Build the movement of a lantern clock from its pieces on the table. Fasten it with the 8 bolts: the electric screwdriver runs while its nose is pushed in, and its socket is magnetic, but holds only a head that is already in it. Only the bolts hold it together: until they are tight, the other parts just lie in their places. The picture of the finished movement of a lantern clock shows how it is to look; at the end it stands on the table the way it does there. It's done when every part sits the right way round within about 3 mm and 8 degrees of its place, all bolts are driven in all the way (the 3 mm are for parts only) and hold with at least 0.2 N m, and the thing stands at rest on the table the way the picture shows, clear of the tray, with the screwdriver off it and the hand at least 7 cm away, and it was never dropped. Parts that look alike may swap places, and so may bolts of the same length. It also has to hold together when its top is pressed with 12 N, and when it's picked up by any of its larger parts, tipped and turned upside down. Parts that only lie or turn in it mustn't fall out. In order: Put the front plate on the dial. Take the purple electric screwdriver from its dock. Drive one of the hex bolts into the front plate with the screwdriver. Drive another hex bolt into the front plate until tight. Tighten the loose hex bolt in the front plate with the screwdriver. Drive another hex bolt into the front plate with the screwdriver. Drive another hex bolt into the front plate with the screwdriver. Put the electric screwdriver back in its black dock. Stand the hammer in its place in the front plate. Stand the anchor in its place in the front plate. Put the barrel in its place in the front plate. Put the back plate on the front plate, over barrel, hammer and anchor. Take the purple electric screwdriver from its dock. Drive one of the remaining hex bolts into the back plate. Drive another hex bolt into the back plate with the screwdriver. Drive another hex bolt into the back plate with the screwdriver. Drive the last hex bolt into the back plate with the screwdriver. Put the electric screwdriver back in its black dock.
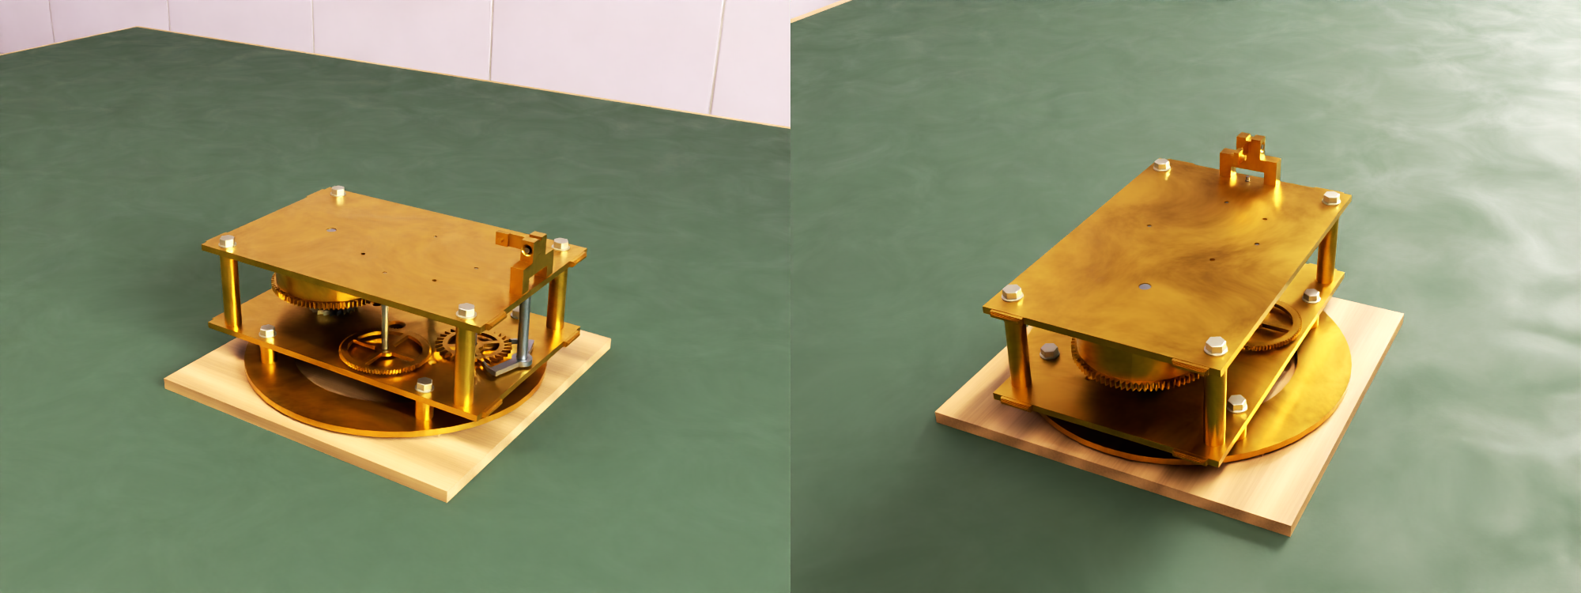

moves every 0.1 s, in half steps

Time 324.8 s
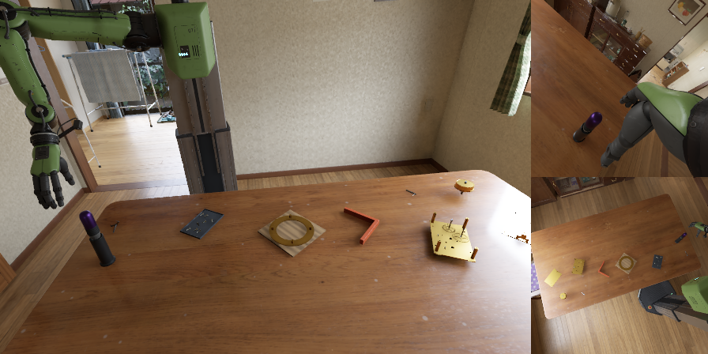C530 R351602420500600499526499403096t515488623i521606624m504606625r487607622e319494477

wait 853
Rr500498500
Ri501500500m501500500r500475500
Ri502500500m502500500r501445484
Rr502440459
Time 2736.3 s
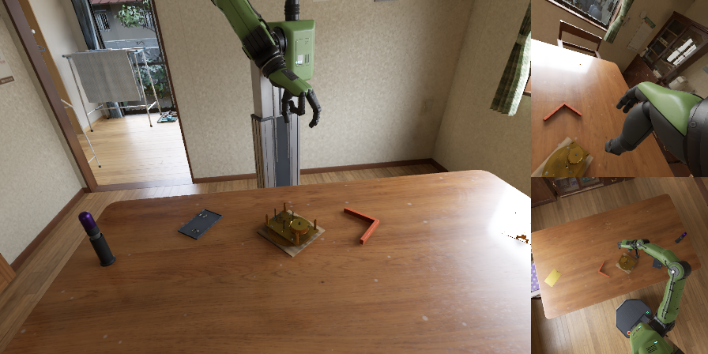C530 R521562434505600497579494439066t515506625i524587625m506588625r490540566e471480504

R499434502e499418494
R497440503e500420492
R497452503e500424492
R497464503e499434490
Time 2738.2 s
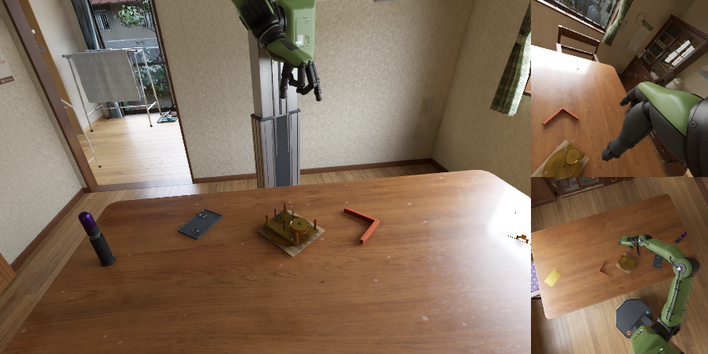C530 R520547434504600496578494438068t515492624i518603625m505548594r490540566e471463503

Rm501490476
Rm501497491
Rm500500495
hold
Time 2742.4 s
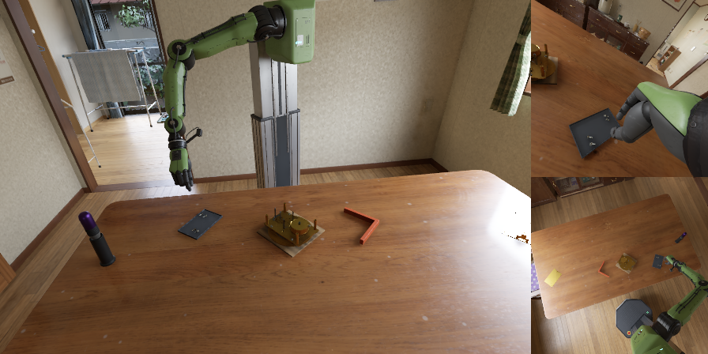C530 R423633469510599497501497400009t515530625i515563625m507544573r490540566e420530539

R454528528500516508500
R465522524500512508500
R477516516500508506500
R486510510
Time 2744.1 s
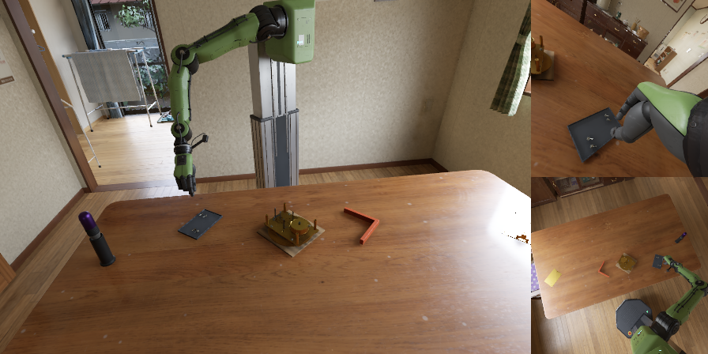C530 R431636464506600495504495400009t515530625i515563625m507544574r490540566e425534536

R564484477494488501500 B500500566
R554484486496490501500 B500500572
R538488494498494499500 B500500574
R522492496498496499500 B500500572
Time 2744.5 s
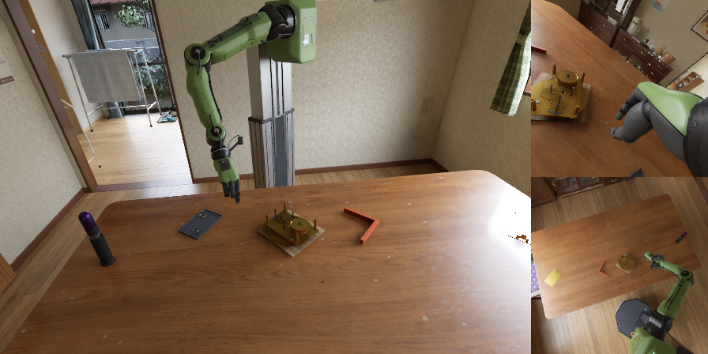C530 R474633446507600494531492405009t515530625i515563625m507544574r490540566e442533515

R504500499 B500500565
R486504502500502500500 B500500555
R467508500502506501500 B500500542
R451512500504510501500 B500500528
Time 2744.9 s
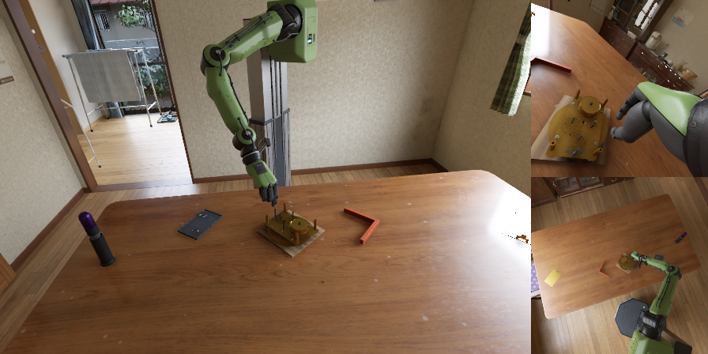C530 R499634440508600496545493411009t515530625i515563625m507544574r490540566e458533503

R436516500504512501500 B501500512
R432516499504512501500 B505500505
R448512499504510501500 B512500507
R481504499502504501500 B520500515
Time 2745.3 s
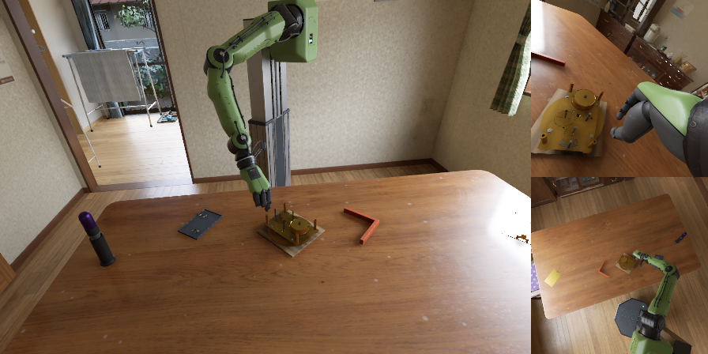C530 R493637438507600498541496409009t515530625i515563625m507544574r490540566e462534502

R515498496499498502500 B529501522
R534494497498494500500 B538501529
R537492499498494500500 B546501534
R531492500498496500500 B552502539
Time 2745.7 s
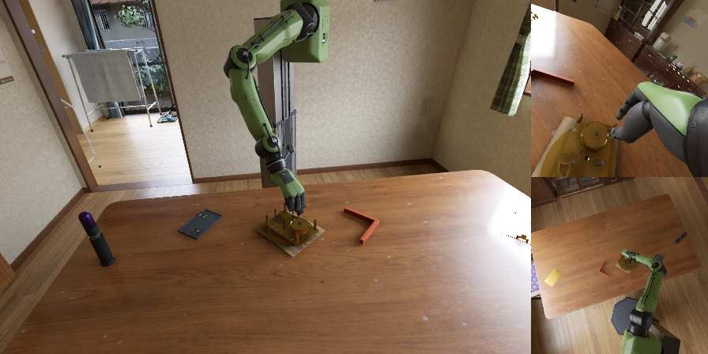C530 R523636428507600498550495413009t515530625i515563625m507544574r490540566e483534489

R528492503498496499500 B558502544
R526494504498496499500 B563503546
R519494503498496500500 B568503549
R520494505500496500500 B570503552
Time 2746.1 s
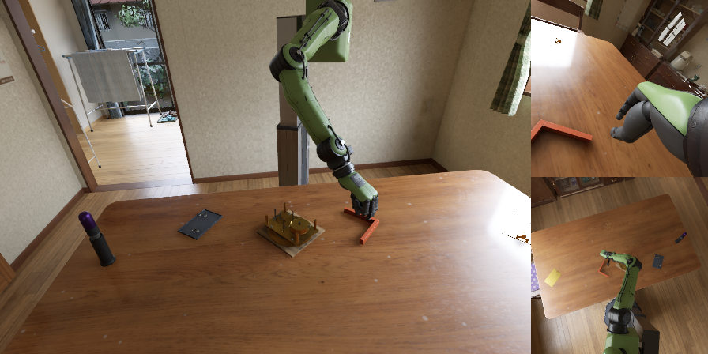C530 R575635418508600498563493423009t515530625i515563625m507544574r490540566e523533472

R514496505 B572504553
R509496504500498498500 B572504554
R507496502 B573504553
R500498502498500500500 B572504551
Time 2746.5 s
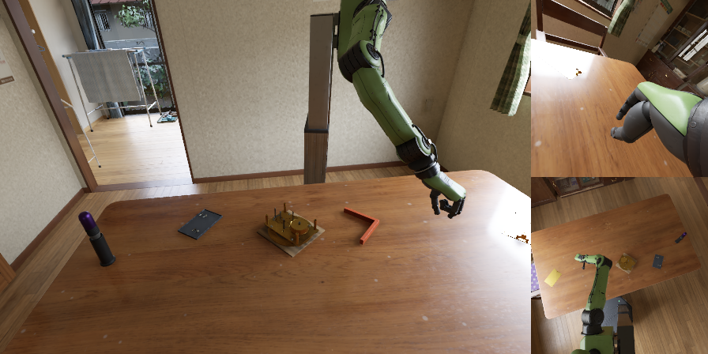C530 R632634415509600500576493435009t515530625i515563625m507544574r490540566e572533459

R498500500 B569503550
R494502500500502500500 B565503547
R487502499 B561503545
R487500497500502500500 B555503541
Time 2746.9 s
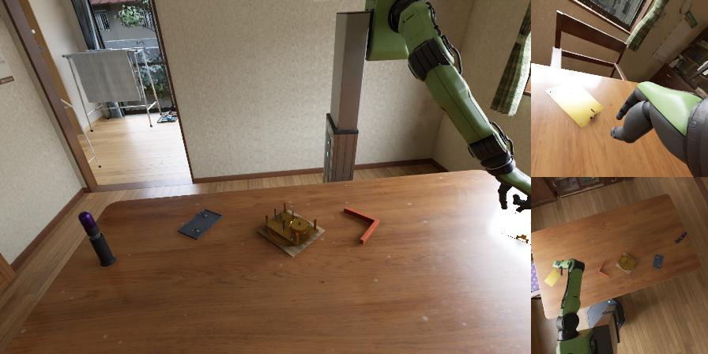C530 R683635419509600501584493446009t515530625i515563625m507544574r490540566e617534454

R484502494500504502500 B549502534
R481504488500504502500 B541502528
R474506486500504502500 B533501524
R474506488502504501500 B525501518
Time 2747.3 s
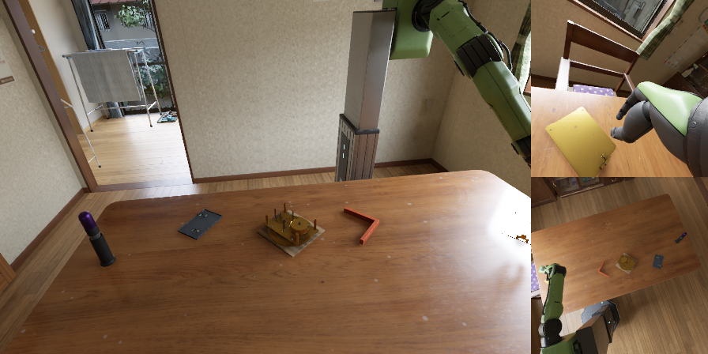C530 R712636423507600502587495452009t515530625i515563625m507544574r490540566e645534454

R471506485502506501500 B517501511
R473506482502506501500 B508501506
R475506484500506502500
R478504487
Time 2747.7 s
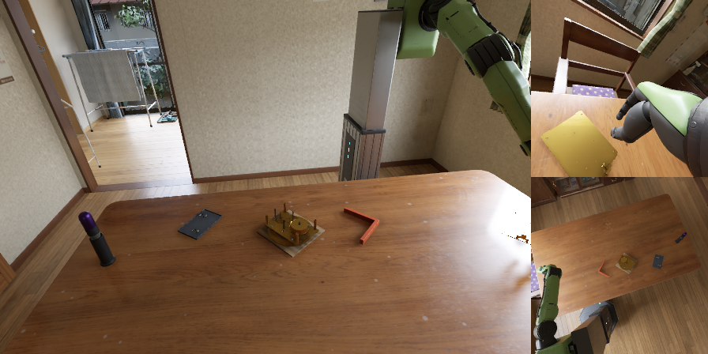C530 R714637421506600503586496449009t515530625i515563625m507544574r490540566e651534455

R486502493500502500500
R497500497
R502500500
R500500500
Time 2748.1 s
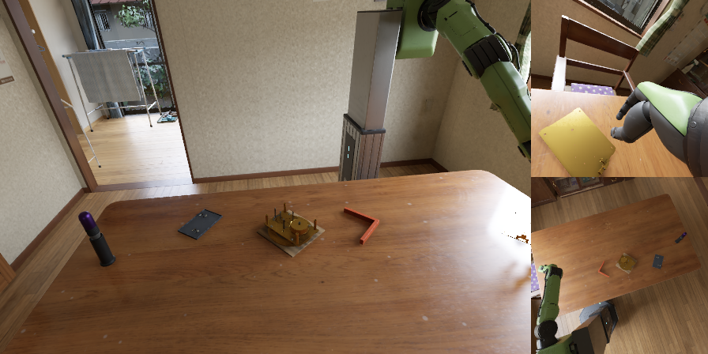C530 R713638420506600503586497449009t515530625i515563625m507544574r490540566e650534455

hold
R496498499
R498500499
hold
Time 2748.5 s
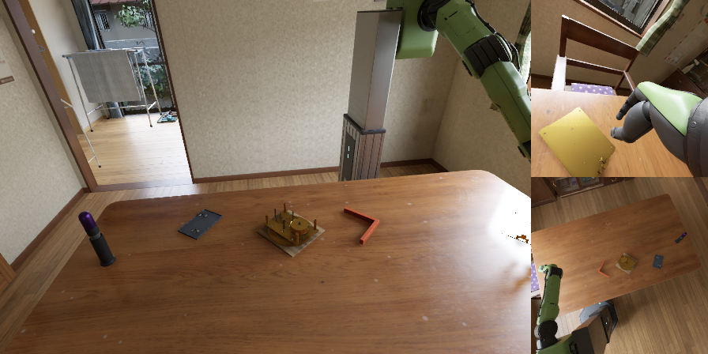C530 R712638420506600503586497449009t515530625i515563625m507544574r490540566e650535455

R500500502 B500500500
hold
R500498502
hold
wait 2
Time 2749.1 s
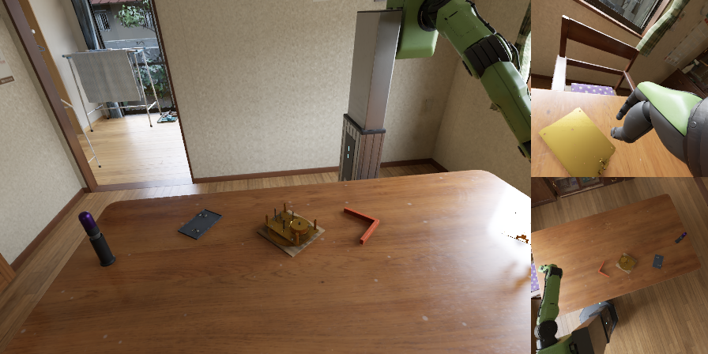C530 R712638420506600503586497449009t515530625i515563625m507544574r490540566e650534455

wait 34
R497502503
R493508506502502500500
R484518508502508500500
R471530507504516499500
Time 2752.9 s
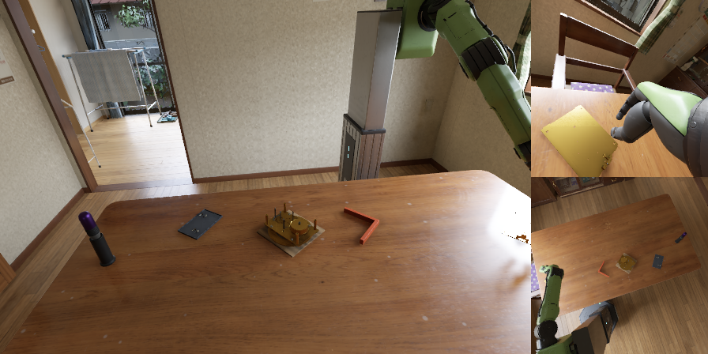C530 R710640421506600504584497446009t515530625i515563625m507544574r490540566e649536456

R460540506504524499500
R454548506504528499500
R458544507500528502500
R468534504499524502500
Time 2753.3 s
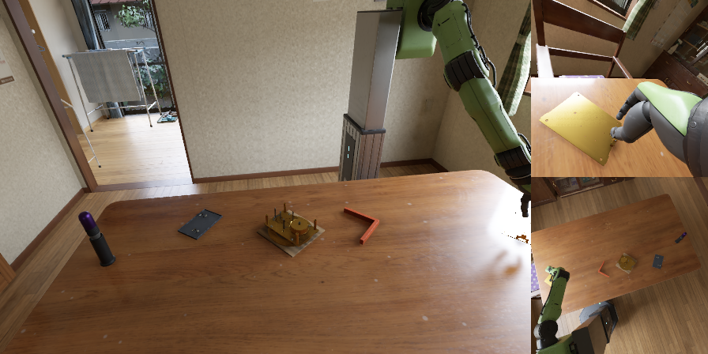C530 R701649423507600504572498431009t515530625i515563625m507544574r490540566e643544460

R480522503497518503500
R488514501497512503500
R494506501
hold
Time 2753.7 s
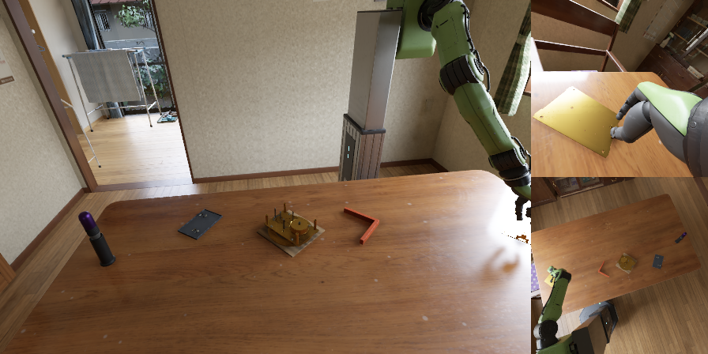C530 R699652423505600502567498426009t515530625i515563625m507544574r490540566e641547462

hold
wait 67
R500500498
R501504496498502500500
R500512494498504499500
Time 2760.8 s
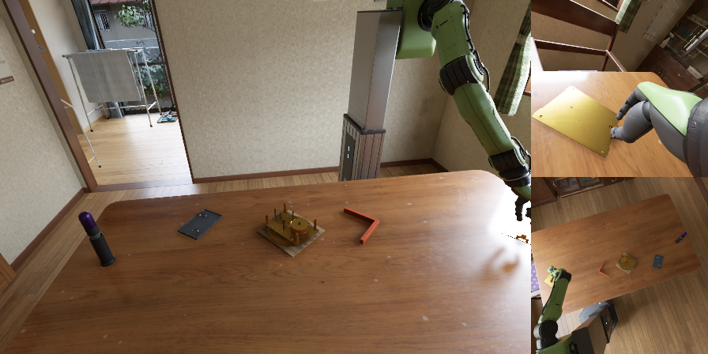C530 R699652422505600502567498426009t515530625i515563625m507544574r490540566e642548463

R501522489497504497500
R503528487497504497500
R501530489497504497500
R502526493
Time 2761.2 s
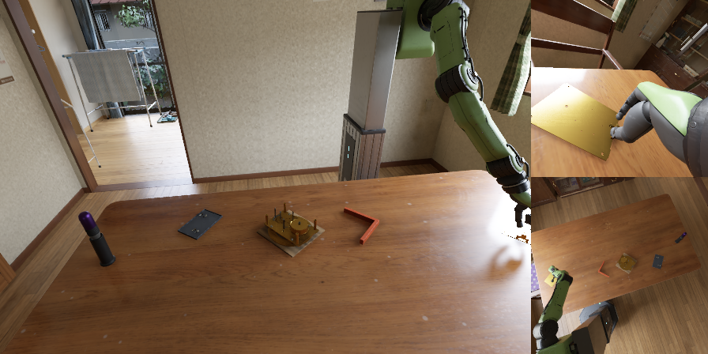C530 R699658420508600500564495424009t515530625i515563625m507544574r490540566e643555467

R501522498498502499500
R502516500
R500512500
R500510498
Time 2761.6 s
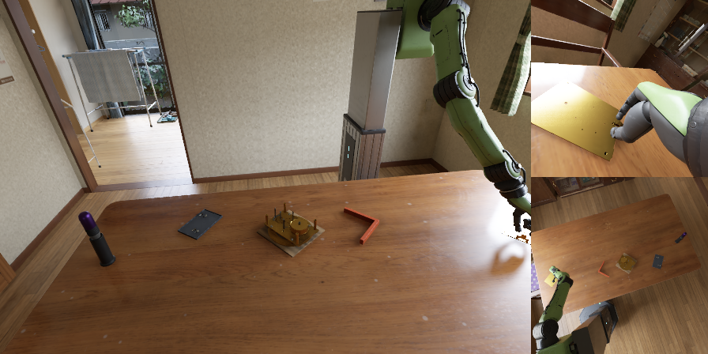C530 R700661420509600498564493423009t515530625i515563625m507544574r490540566e644560470

R500510498
R500508500
R500504500500500500500
R500502500
